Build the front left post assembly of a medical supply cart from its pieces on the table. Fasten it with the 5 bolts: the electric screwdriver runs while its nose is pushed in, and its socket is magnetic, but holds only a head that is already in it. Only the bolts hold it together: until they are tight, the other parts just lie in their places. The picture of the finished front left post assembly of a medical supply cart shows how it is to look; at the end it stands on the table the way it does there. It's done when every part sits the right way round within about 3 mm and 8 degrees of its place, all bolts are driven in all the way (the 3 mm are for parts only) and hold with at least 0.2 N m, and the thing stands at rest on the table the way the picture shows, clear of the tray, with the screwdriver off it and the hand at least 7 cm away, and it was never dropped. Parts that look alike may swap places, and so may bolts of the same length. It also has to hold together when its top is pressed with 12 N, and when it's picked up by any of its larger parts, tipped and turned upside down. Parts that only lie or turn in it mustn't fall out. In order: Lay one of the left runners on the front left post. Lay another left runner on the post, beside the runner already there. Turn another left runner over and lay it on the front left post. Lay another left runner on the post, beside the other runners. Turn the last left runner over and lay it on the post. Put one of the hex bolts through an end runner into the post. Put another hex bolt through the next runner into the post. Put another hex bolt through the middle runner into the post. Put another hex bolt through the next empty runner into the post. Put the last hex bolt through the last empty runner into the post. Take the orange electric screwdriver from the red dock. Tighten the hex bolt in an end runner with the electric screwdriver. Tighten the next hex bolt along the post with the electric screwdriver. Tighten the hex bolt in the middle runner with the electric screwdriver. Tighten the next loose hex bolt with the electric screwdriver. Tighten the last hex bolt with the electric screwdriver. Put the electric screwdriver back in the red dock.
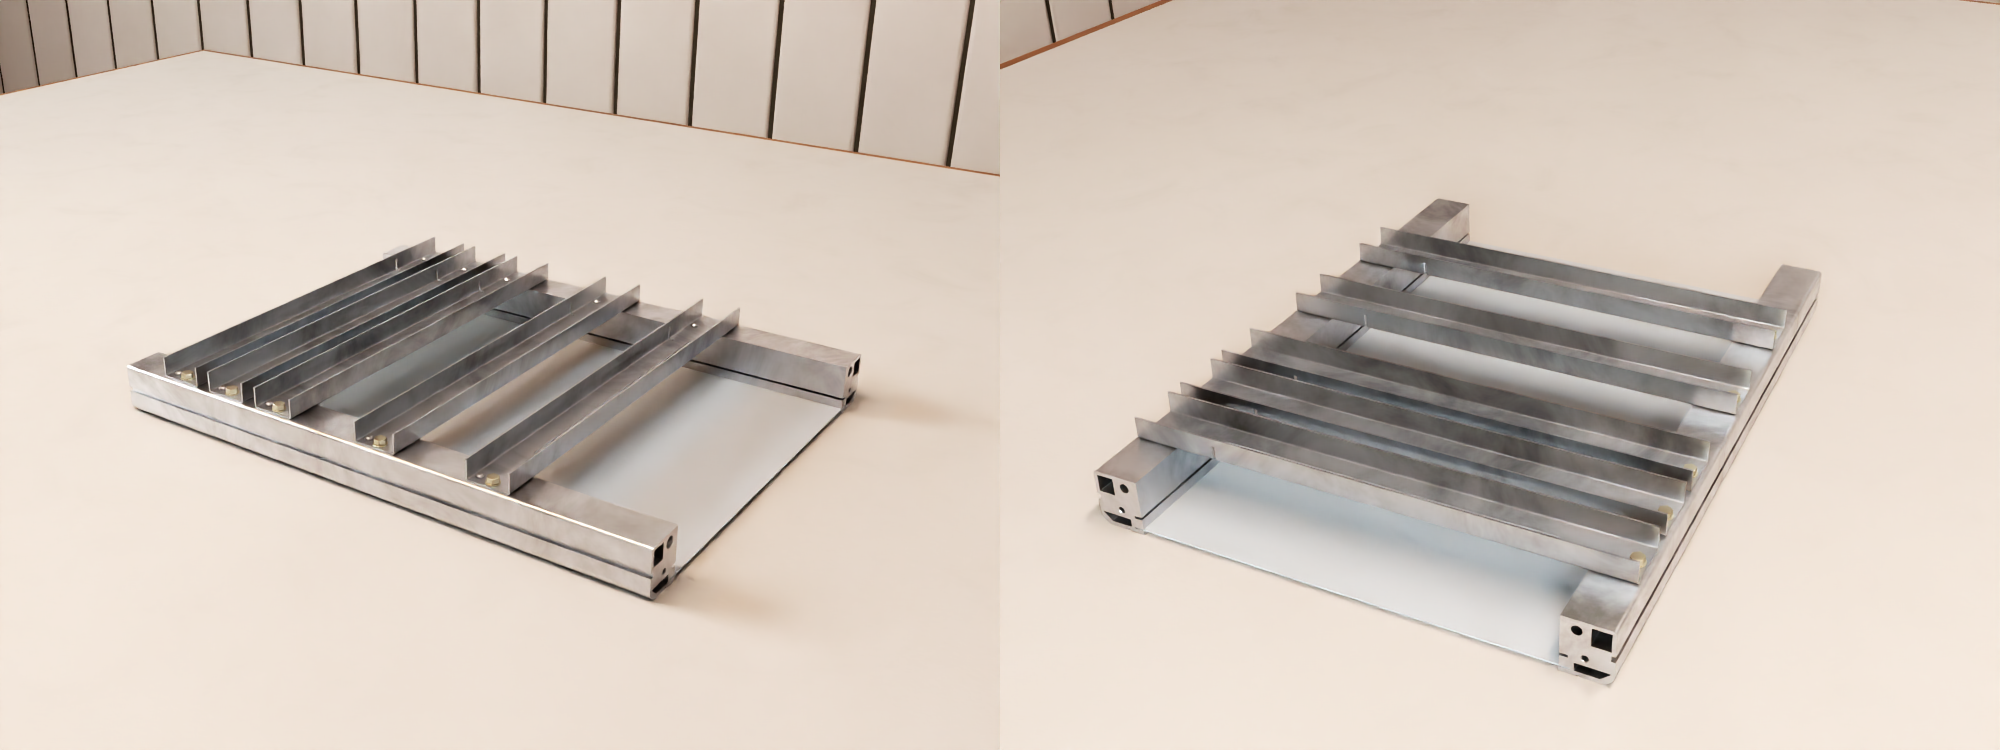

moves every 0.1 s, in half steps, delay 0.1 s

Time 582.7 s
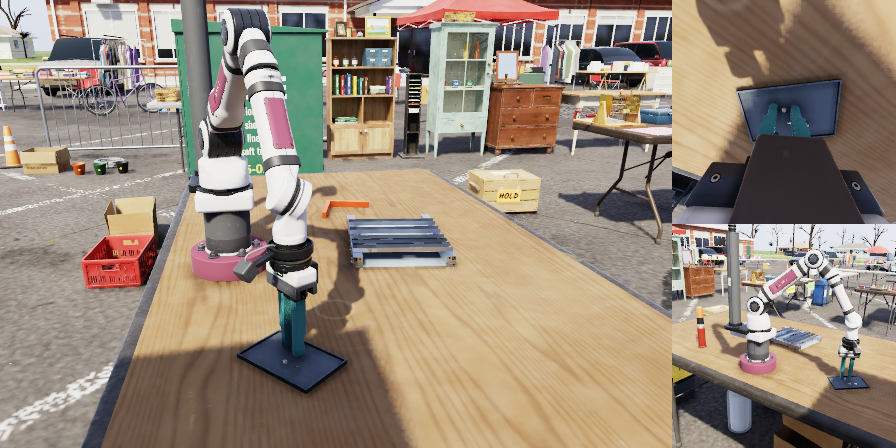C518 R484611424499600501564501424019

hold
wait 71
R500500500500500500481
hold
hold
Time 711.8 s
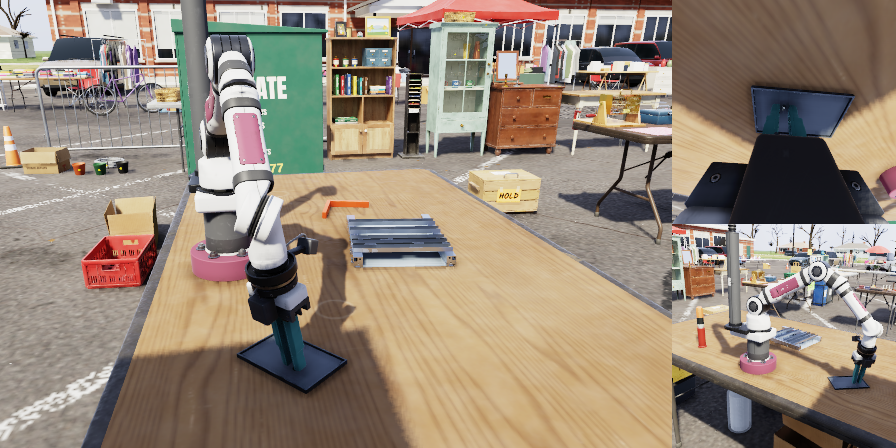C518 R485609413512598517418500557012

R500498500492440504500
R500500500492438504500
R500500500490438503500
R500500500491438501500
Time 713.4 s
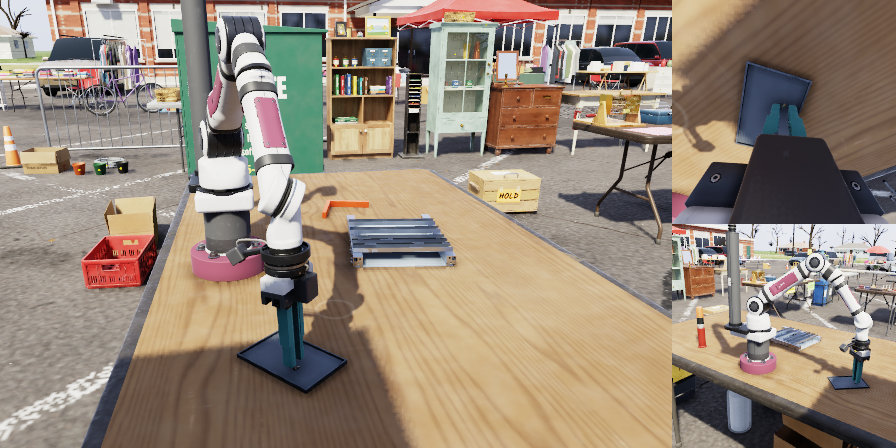C518 R485609412505600499465501406012

R501500498499438491500
R501500498499438491500
R500500500501436490500
R500500500501436490500
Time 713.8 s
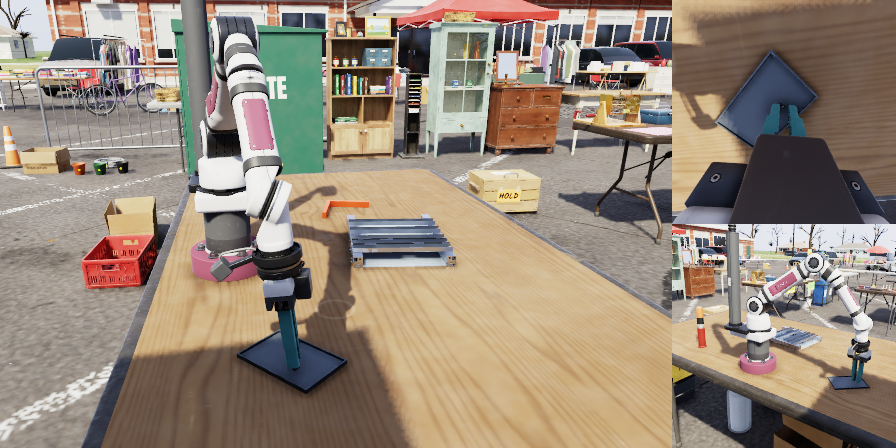C518 R485609412511599502510501401012

R500500500501438490500
R500500500503438492500
R500498500505442493500
R500498500505448493500
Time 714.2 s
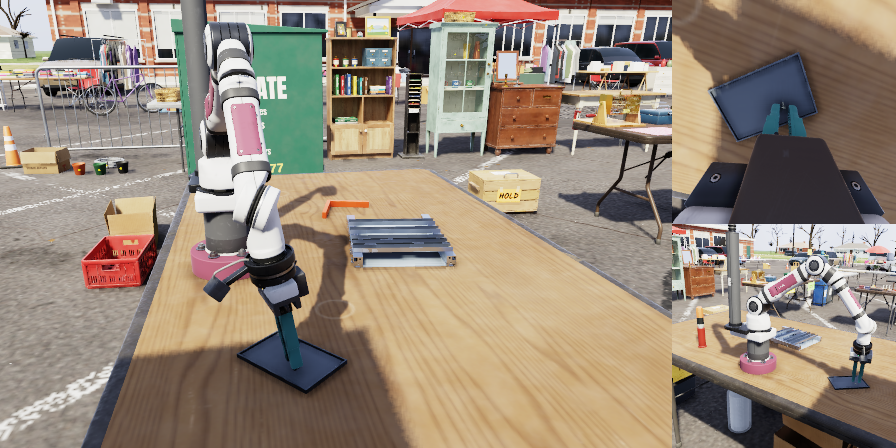C518 R485609412515598511553501415012

R500500500504458495500
R501500498501472496500
R500500500501486498500
R500500500
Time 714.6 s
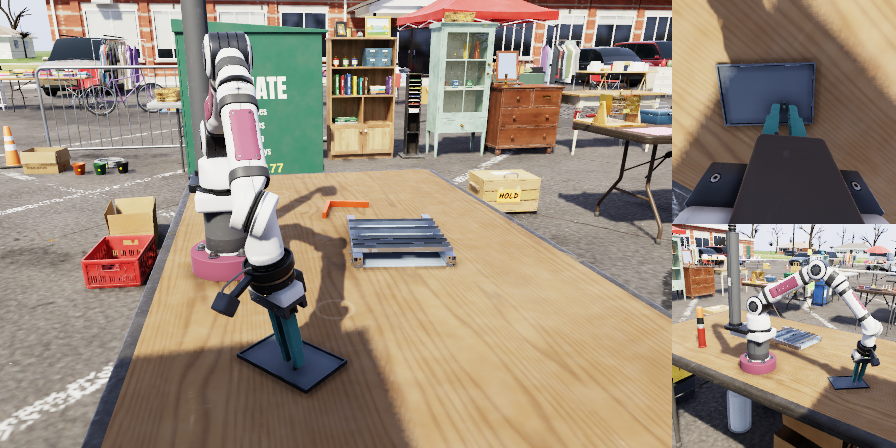C518 R485609412515597517573500432012

hold
hold
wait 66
R500502500
R498504499
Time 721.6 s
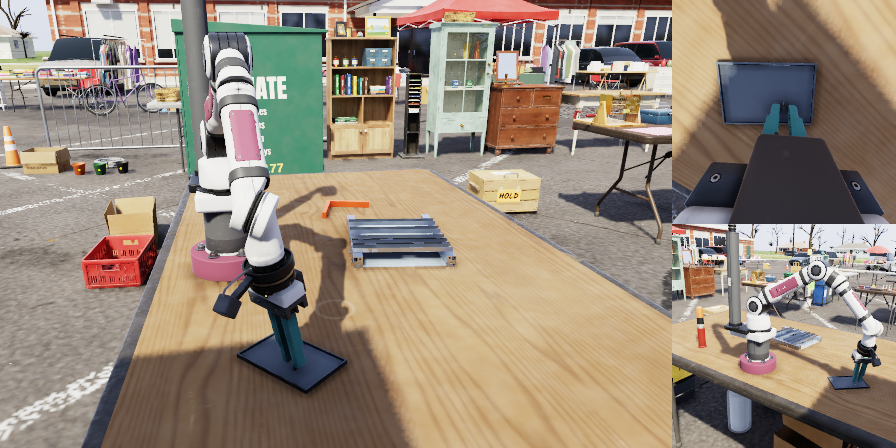C518 R485609412515597517574501433012

R498508499
R498512499
R498514499
R499512497
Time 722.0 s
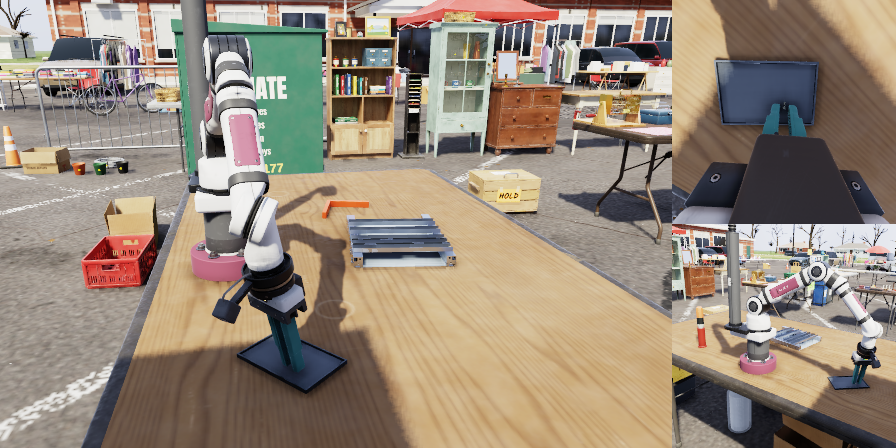C518 R485611412515597517574501433012

R501508498
hold
hold
R500500500500500500488
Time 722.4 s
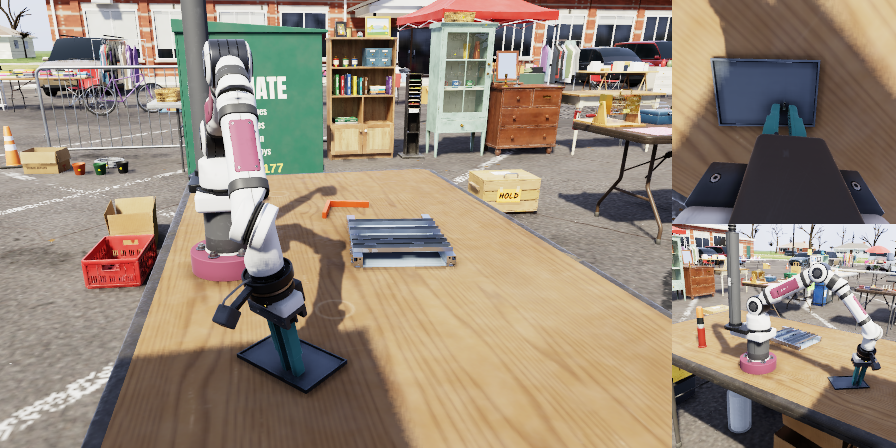C518 R485612411515597517574501433012

hold
hold
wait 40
R500496500
R499492502499500502500
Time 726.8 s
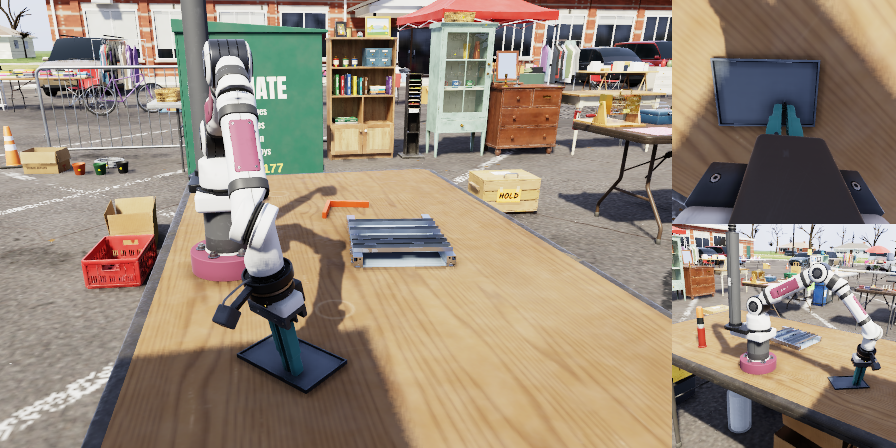C518 R485612411515597517574501433006

R499488502494500506500
R500488500488498511500
R500490500480496523500
R498492499470496532500
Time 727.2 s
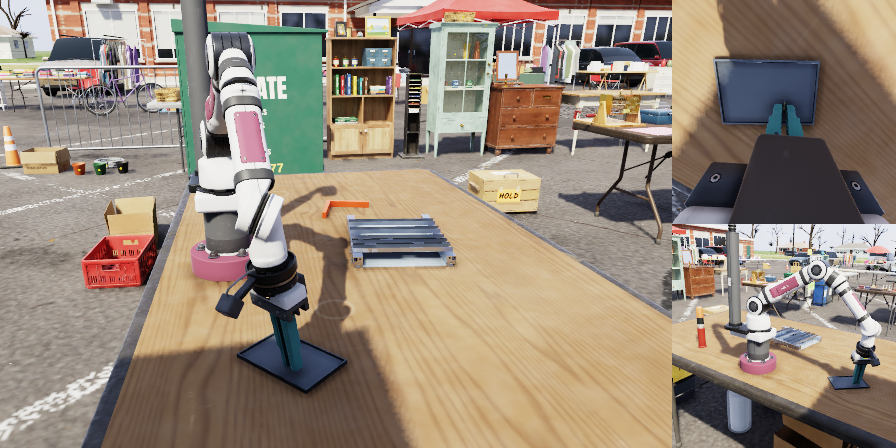C518 R485610411509599511574501433006

R498492499462494538500
R500492500457494540500
R502494501454494541500
R502496501455494539500
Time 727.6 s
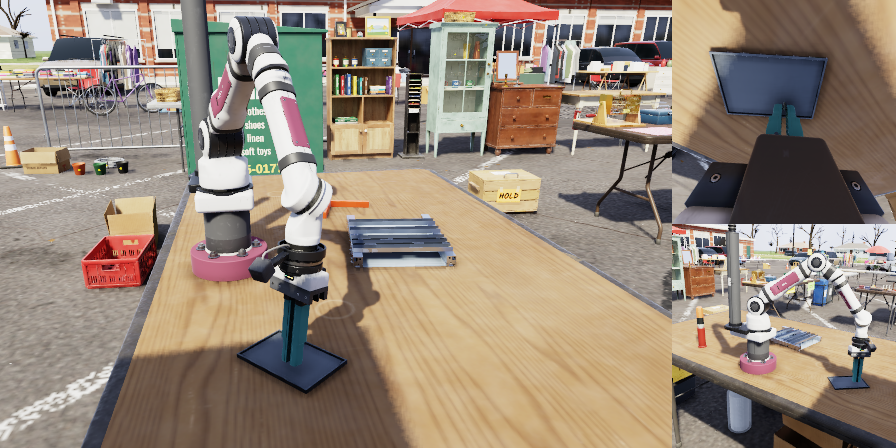C518 R485608412482597482577502436006

R500498500455494539500
R502500501453494539500
R503500499451494538500
R501500498452494536500
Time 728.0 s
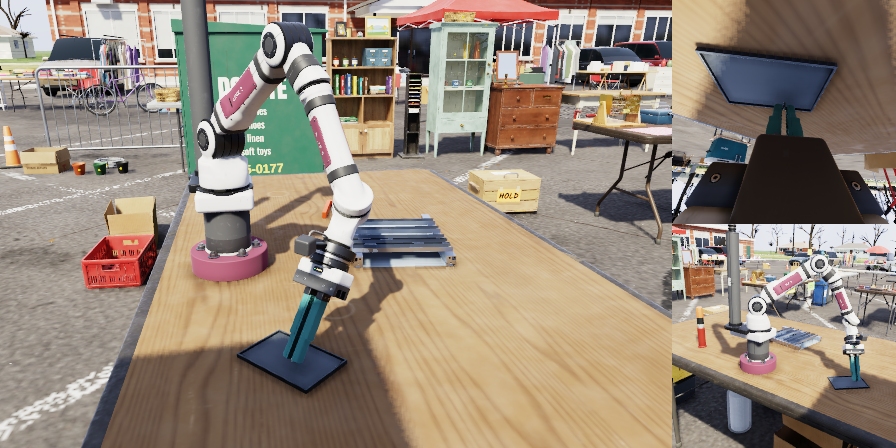C518 R485608412459577451579503439006

R501502498455494531500
R502504501464494524500
R500506500478496516500
R500506500490500509500
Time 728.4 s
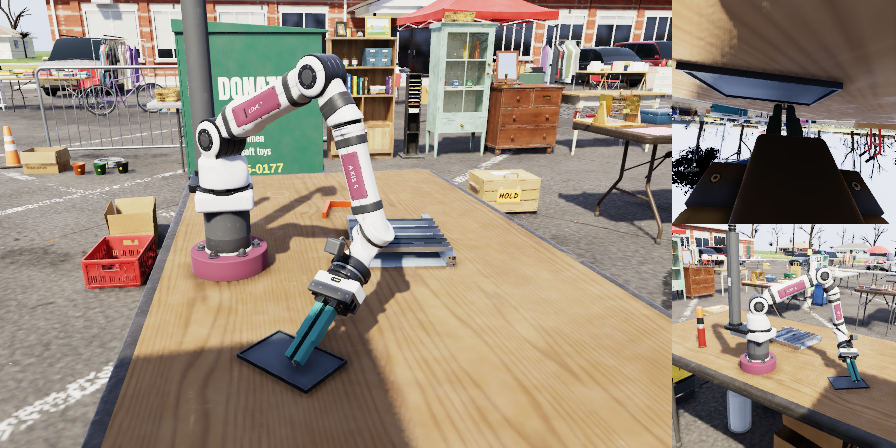C518 R486609412449549430581502442006

R500502500497500503500
hold
hold
hold
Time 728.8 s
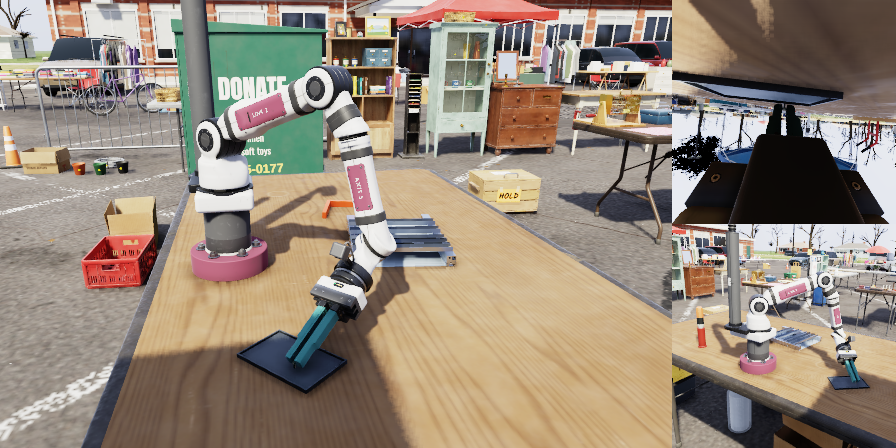C518 R486609412448548429581502442006

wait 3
R500502500
R497504501
R497504501
R500504500
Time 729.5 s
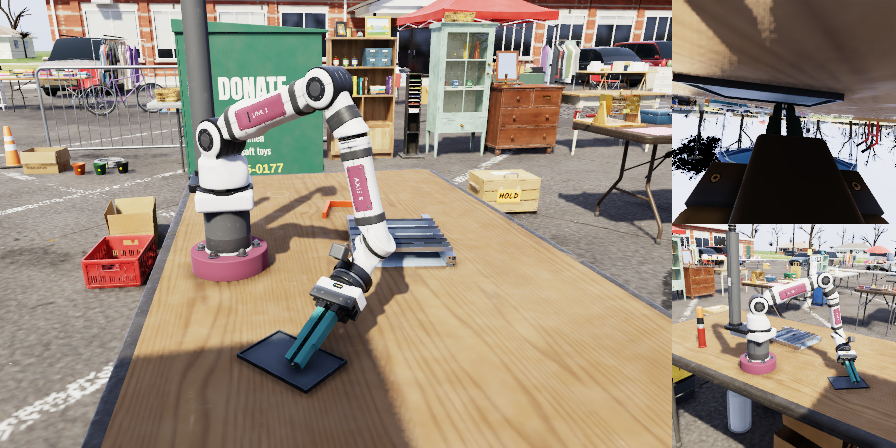C518 R485610412448548429581502442006

R502504501
R500504500
R500504500
R500500500
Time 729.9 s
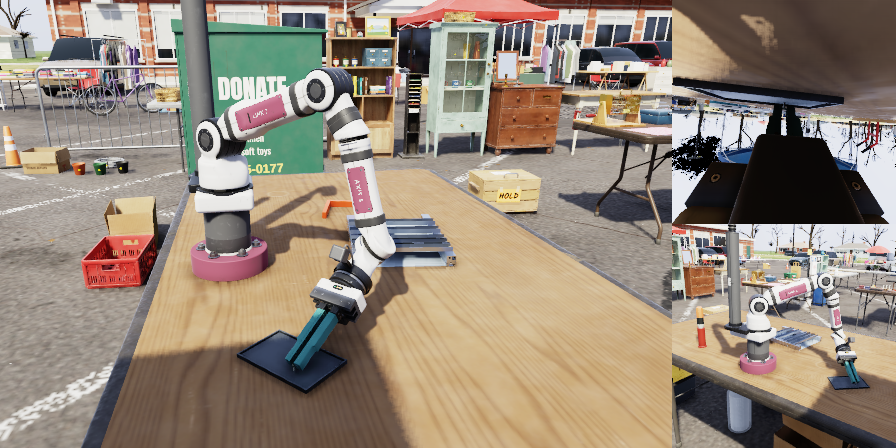C518 R485610412448547429581502442006

hold
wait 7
R500500500500500500514
R500500500500500500511
hold
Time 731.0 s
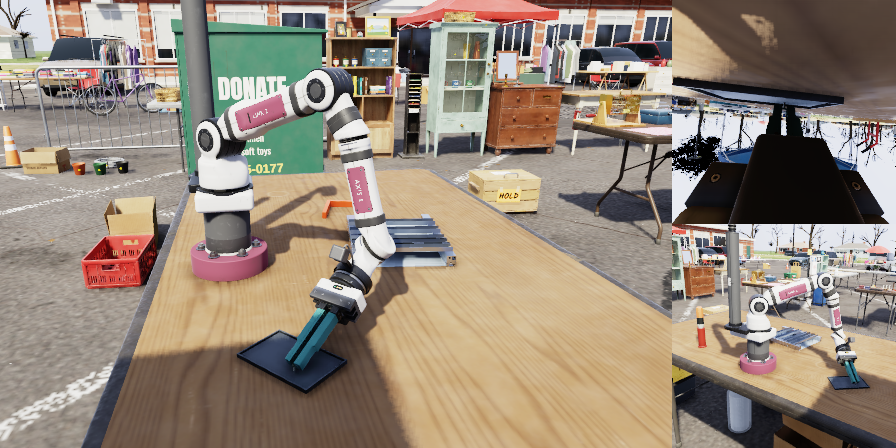C518 R486610413448548429581502442006

hold
R500500500503500497500
R500500500514500490500
R499502497527500482500
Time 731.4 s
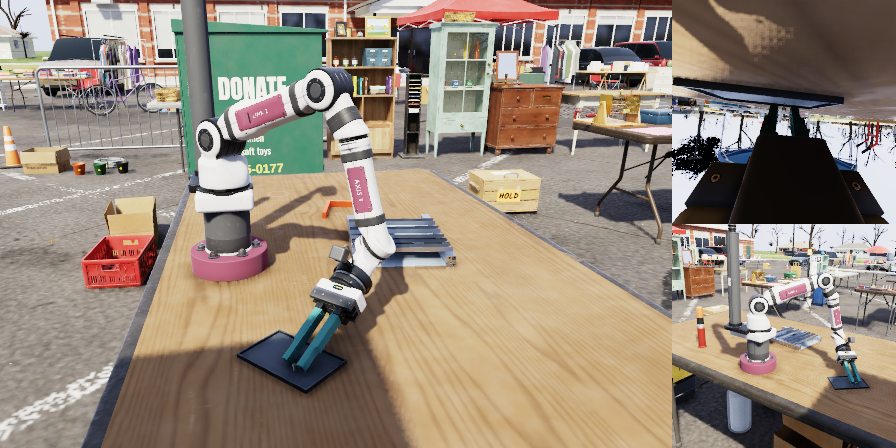C518 R485611413449550430581502442017

R499504497536500474500
R499502497542500470500
R500502500547500468500
R500502500548500466500
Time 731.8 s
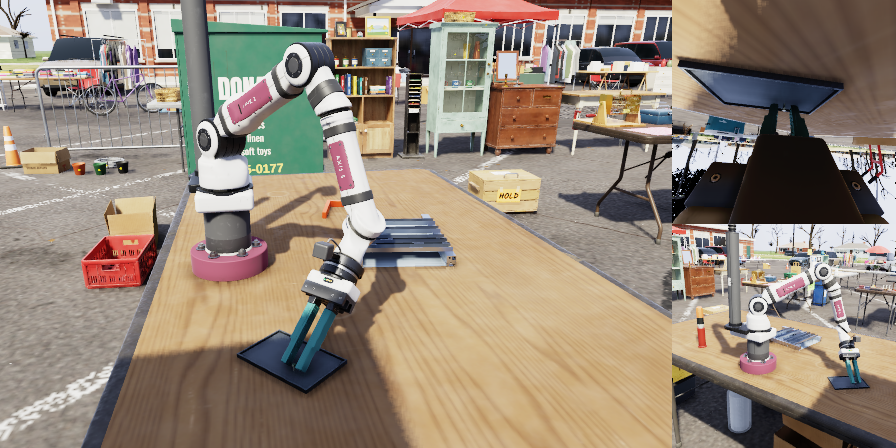C518 R485611412460575448581503442017

R502500501548498464500
R502500501546498465500
R501500498543500466500
R500502500542500470500
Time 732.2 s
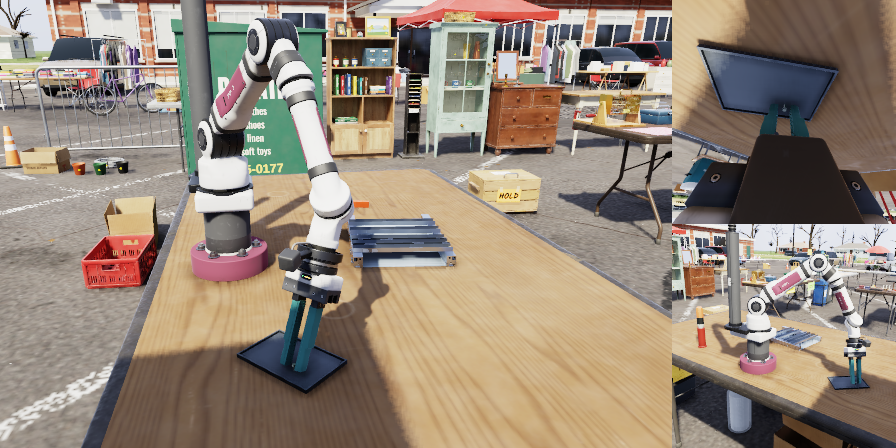C518 R485611412482596477582502443017

R502502501537500473500
R504500501526500479500
R501500503515500488500
hold
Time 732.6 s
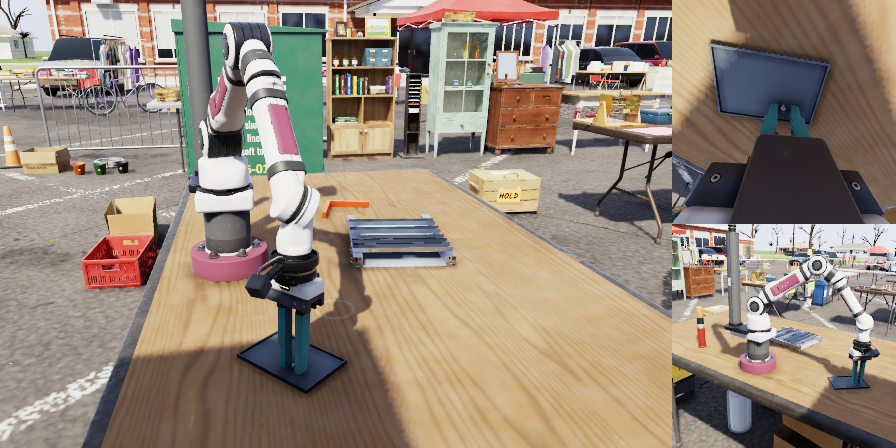C518 R485611411498600499582501443017

hold
hold
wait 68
R501500503500500500483
hold
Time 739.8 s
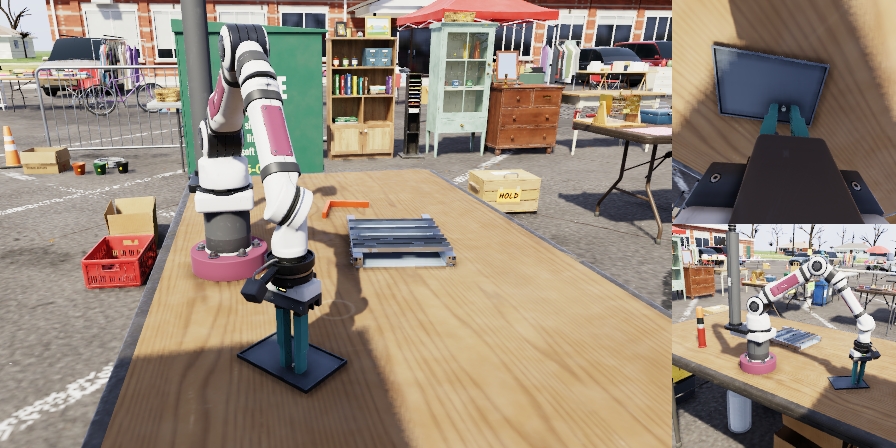C518 R485611412499600501582501443017

hold
hold
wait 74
R500498500
R500492500
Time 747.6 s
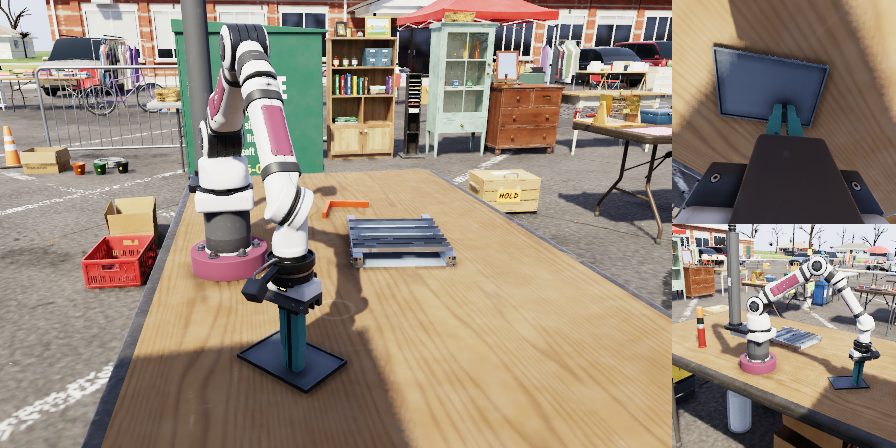C518 R485611412499600501582501443006

R502486501
R506478513500498500500
R512470527500496500500
R524470548500494500500
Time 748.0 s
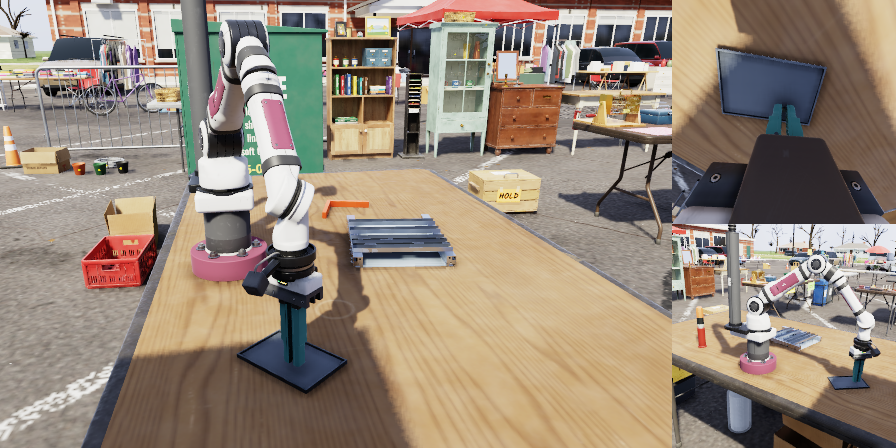C518 R486607415499600500583501444006

R533476569502492501500
R541482584502490501500
R546484592502490501500
R551486596503488499500
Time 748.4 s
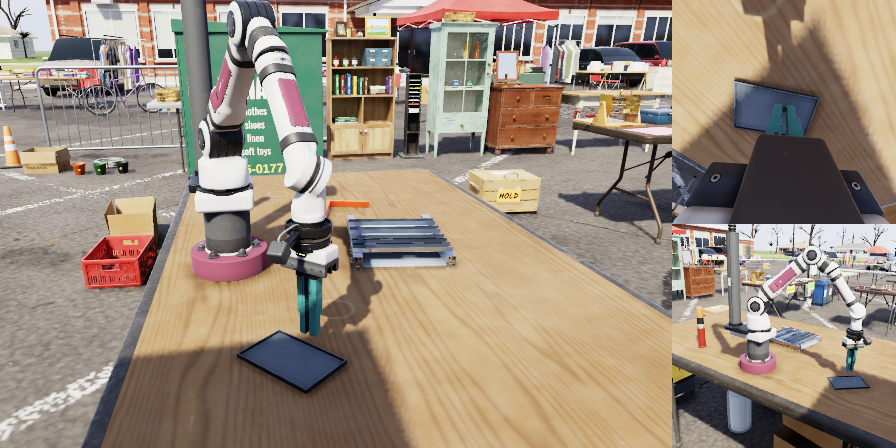C518 R493602428499600499586501449006

R553488597503488499500
R553490597503488499500
R550490600504490499500
R548492599504490499500
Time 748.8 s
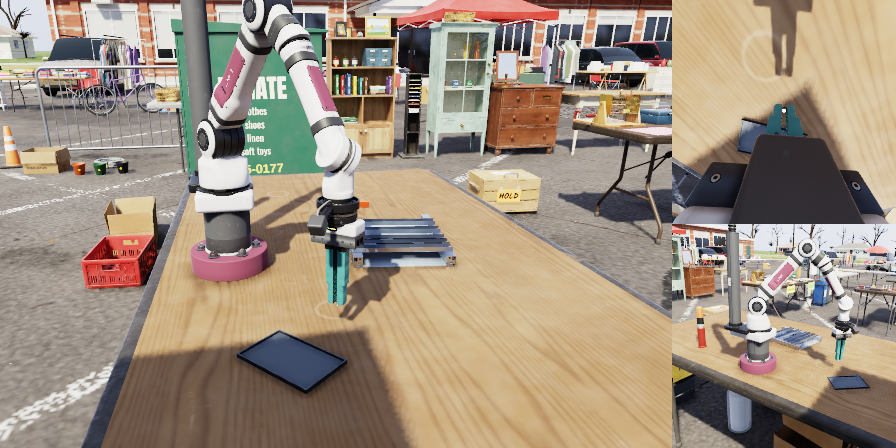C518 R504600448499600499590501457006

R548492599503488499500
R548490599503488499500
R551490598503488499500
R552492600504488499500
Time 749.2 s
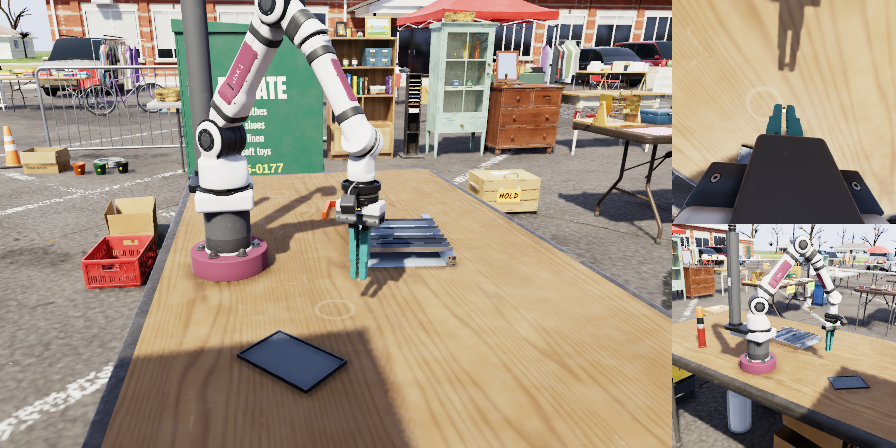C518 R514598469498600498593501464006

R553496603504488499500
R551496602504490499500
R550496600503490499500
R548496599503488499500
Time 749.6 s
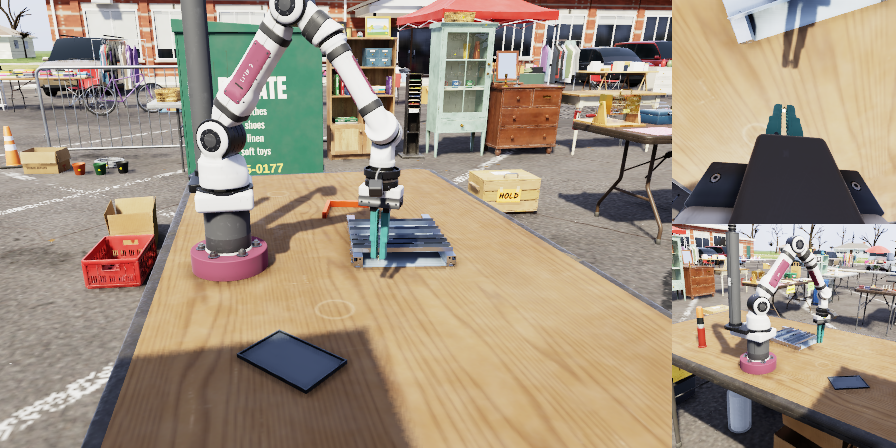C518 R524596490498600499596502472006

R548496601503488499500
R550496600504488499500
R553498599505488498500
R553500599503488497500
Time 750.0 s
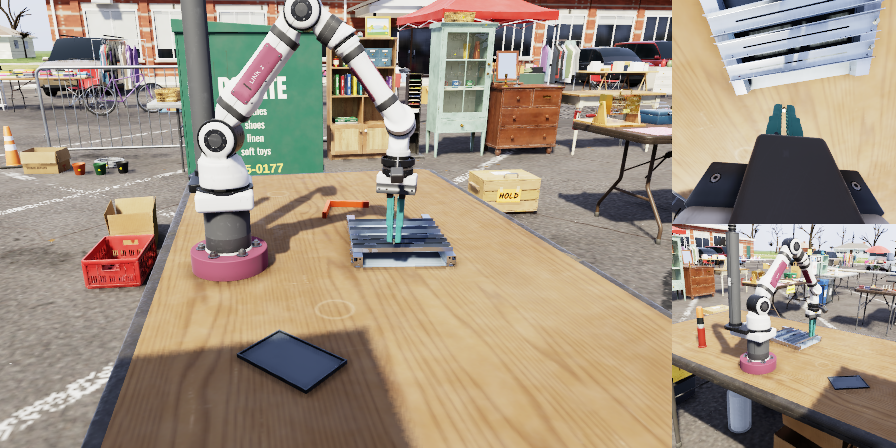C518 R535596513498600499598502482006

R553500603503490499500
R551502602503490499500
R550504600503488499500
R552504600503488499500
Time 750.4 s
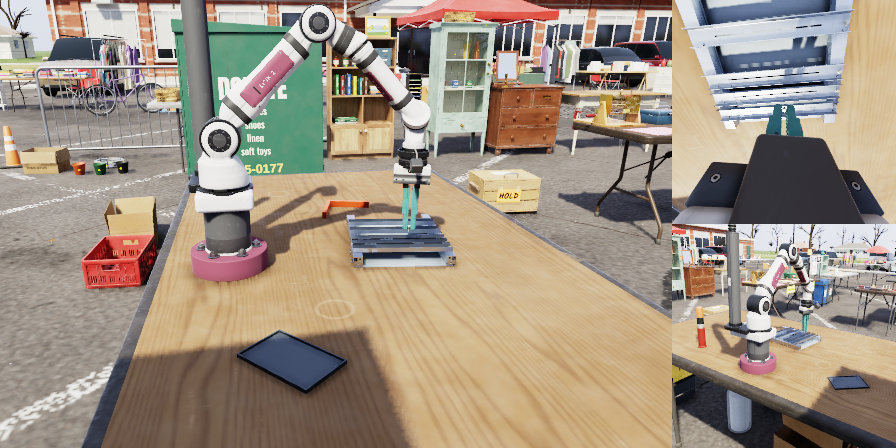C518 R545596531498600498599501489006

R552504600503488499500
R550504600503488497500
R548508599503488497500
R545512592503490499500
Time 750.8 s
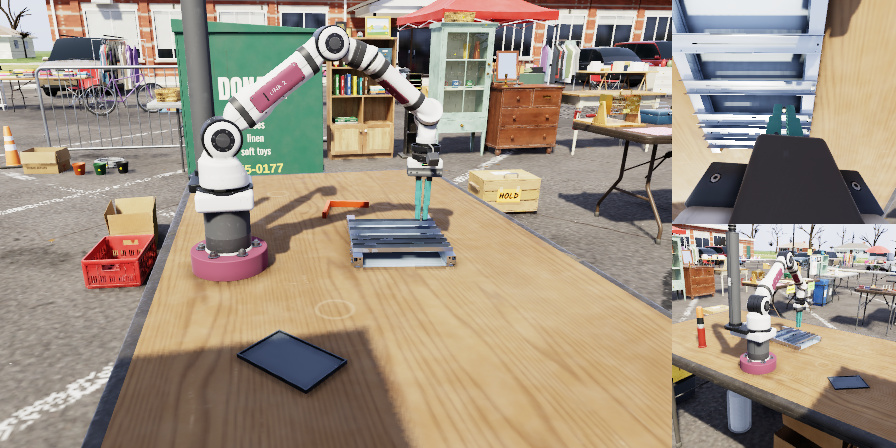C518 R555596552499600498600501497006

R541518584503490499500
R533524564
R524526542503496499500
R514524522
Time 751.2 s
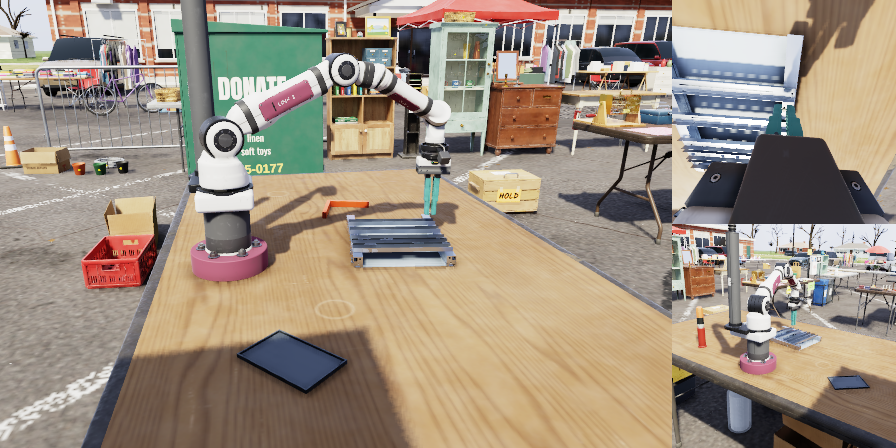C518 R562600567499600498600502503006

R508520507
hold
hold
hold
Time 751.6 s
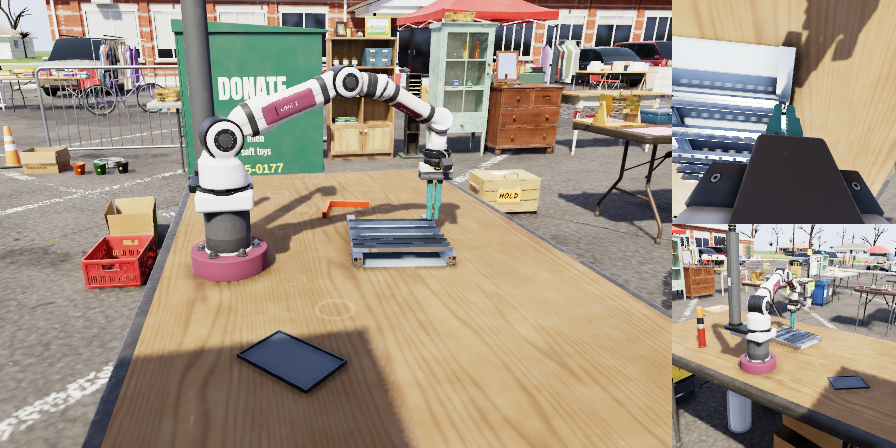C518 R564604569499600499600501504006

R500502500
hold
hold
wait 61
R502504501
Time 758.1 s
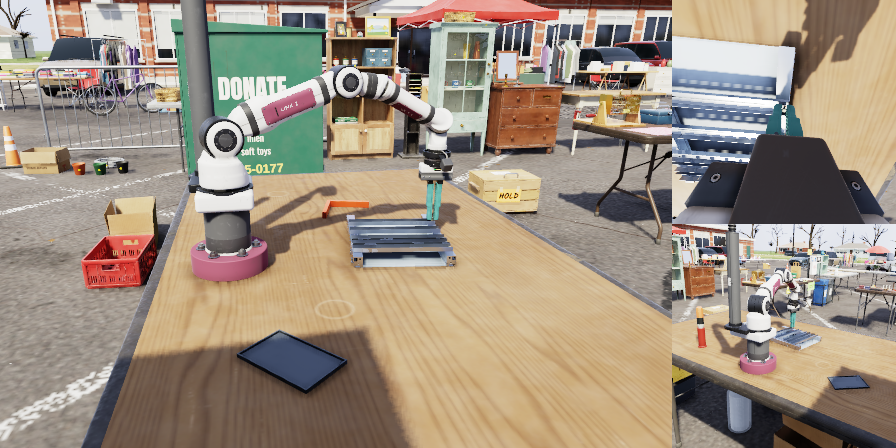C518 R564604569499600499600501504006

R502506501
R502508501
R500506500
R500504500
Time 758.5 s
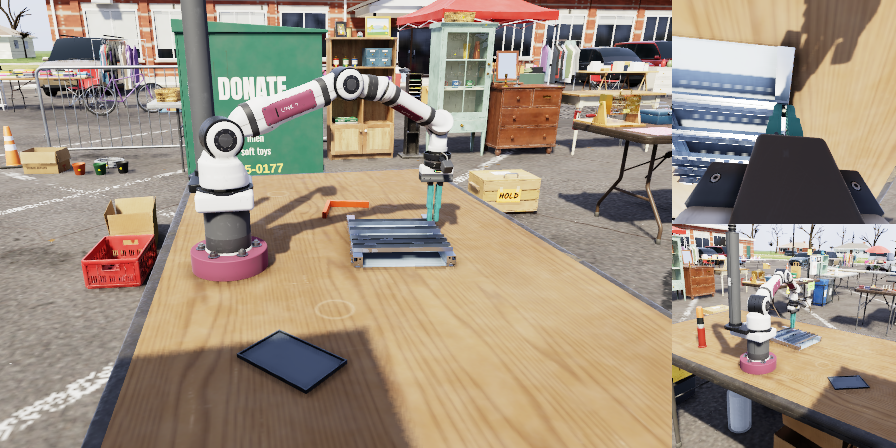C518 R564605569499600499600501504006

R500504500
R500504500
R500504500
R502506501
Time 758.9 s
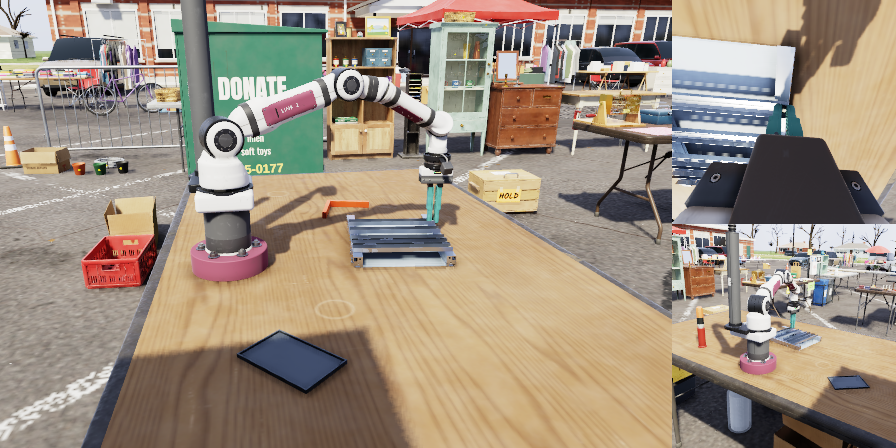C518 R564606569499600499600501504006

R502506501
R502508501
R500500500
hold
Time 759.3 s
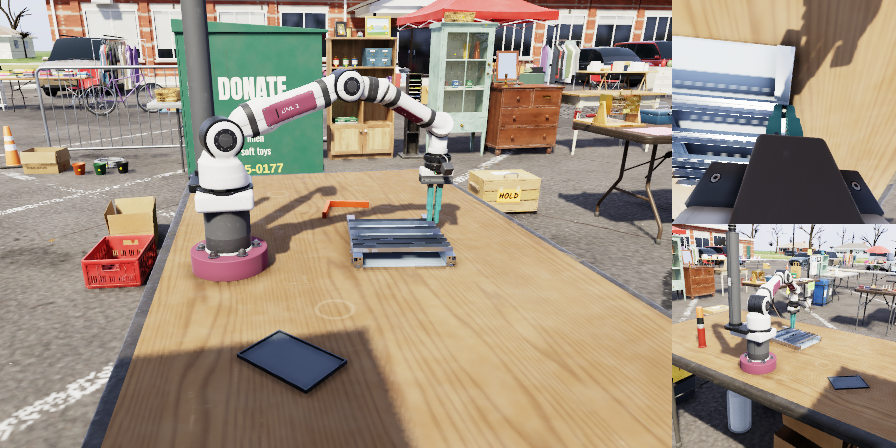C518 R564606569499600499600501504006

hold
hold
hold
hold
hold
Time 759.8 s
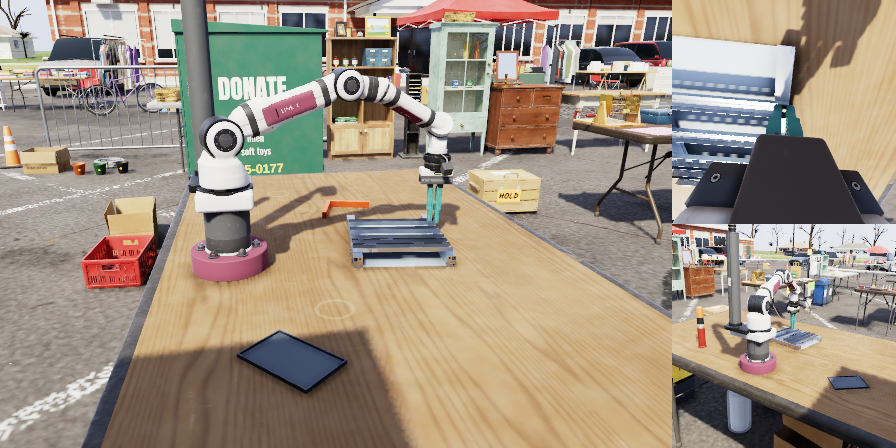C518 R564606569499600499600501504006

hold
hold
hold
hold
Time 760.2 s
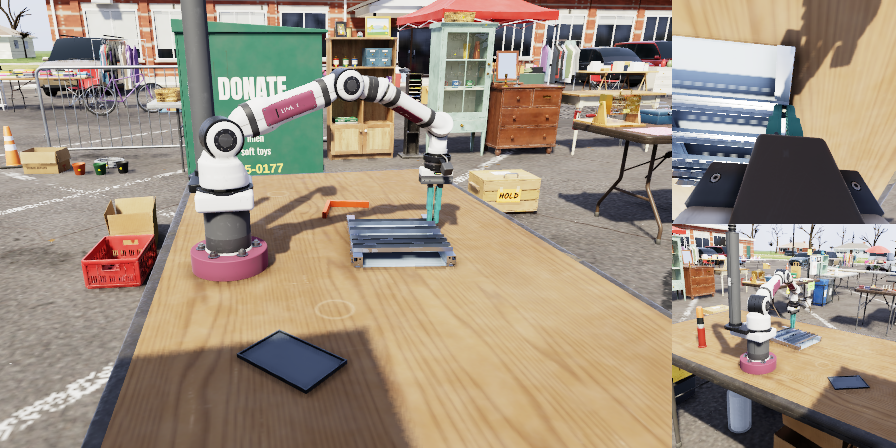C518 R564606569499600499600501504006

hold
hold
hold
hold
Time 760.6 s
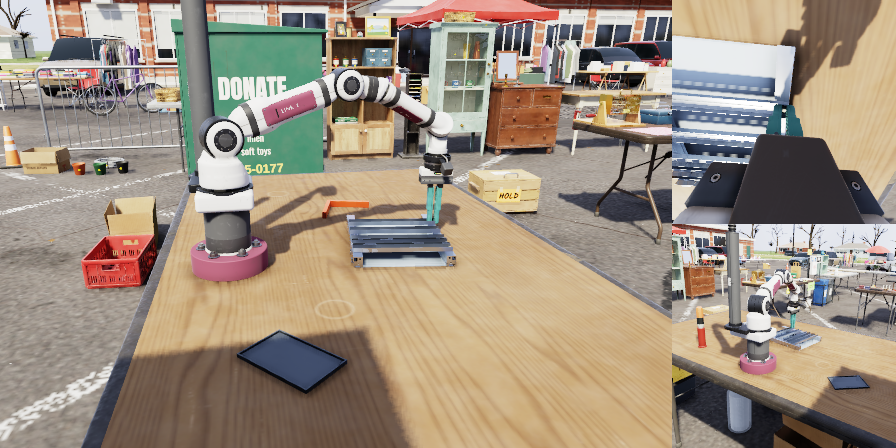C518 R564606569499600499600501504006

hold
hold
hold
hold
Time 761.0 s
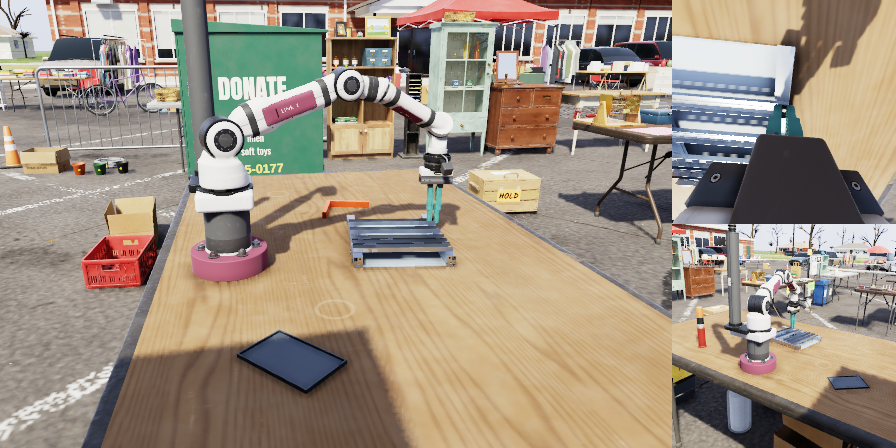C518 R564606569499600499600501504006

hold
hold
hold
hold
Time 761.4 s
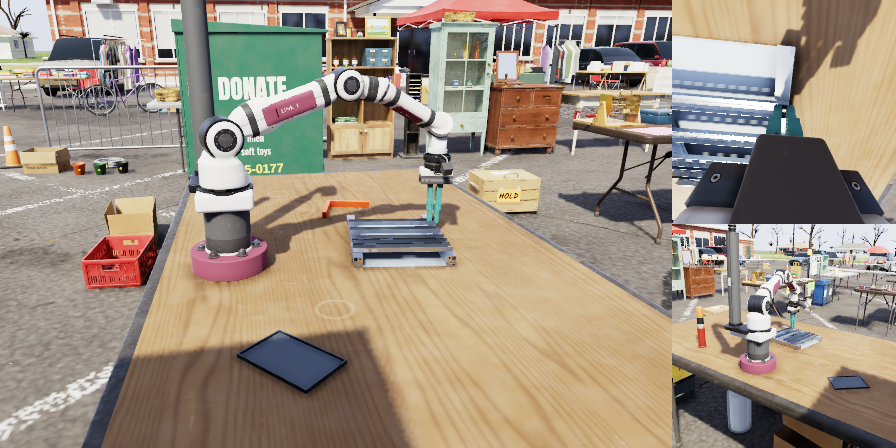C518 R564606569499600499600501504006

hold
hold
hold
hold
hold
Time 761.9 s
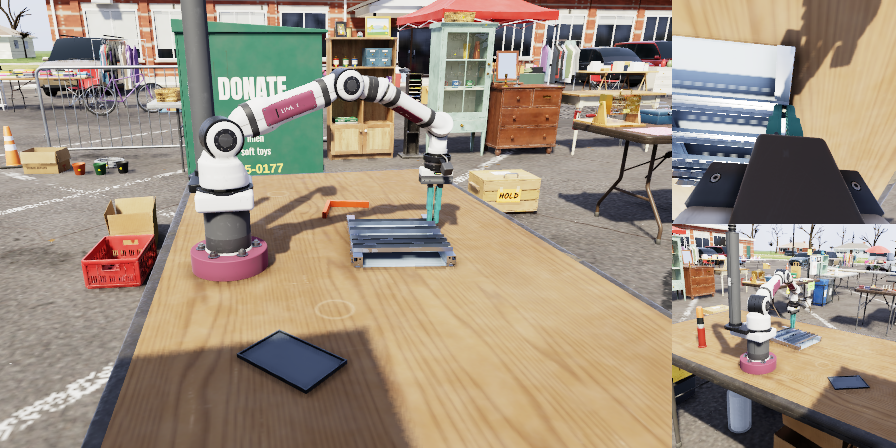C518 R564606569499600499600501504006

hold
hold
hold
hold
hold
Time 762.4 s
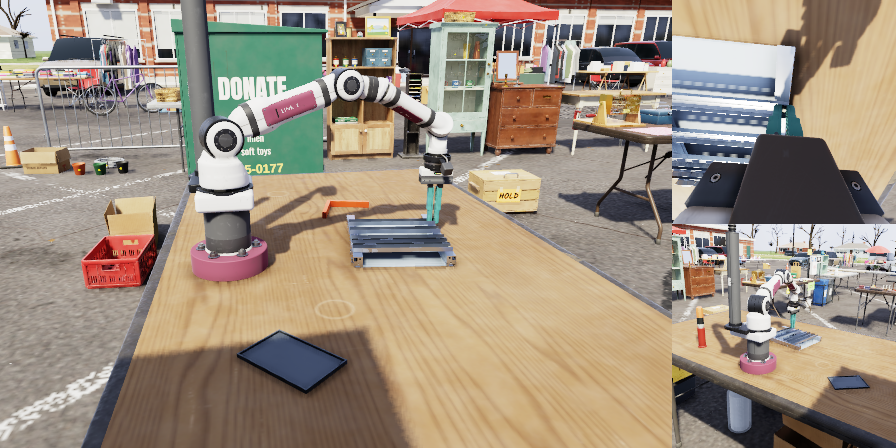C518 R564606569499600499600501504006

hold
hold
hold
hold
hold
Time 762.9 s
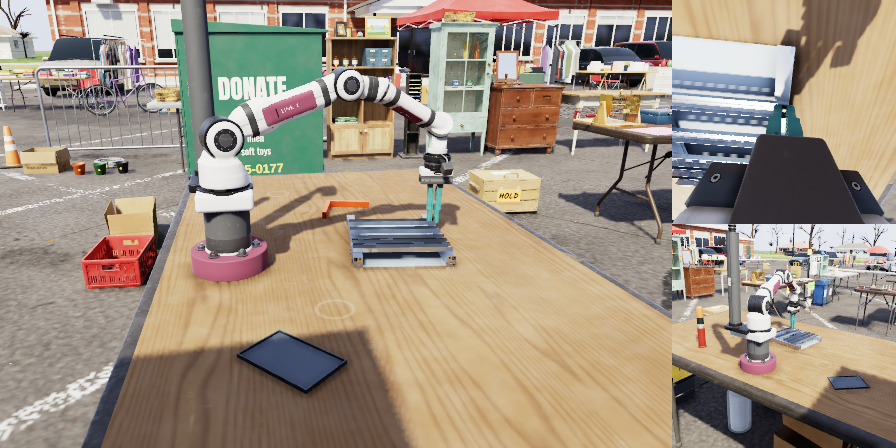C518 R564606569499600499600501504006

hold
hold
hold
hold
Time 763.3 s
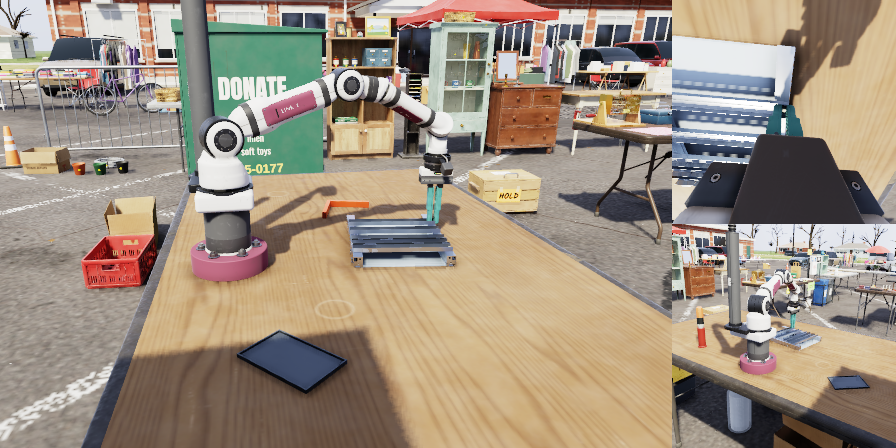C518 R564606569499600499600501504006

hold
hold
hold
hold
hold
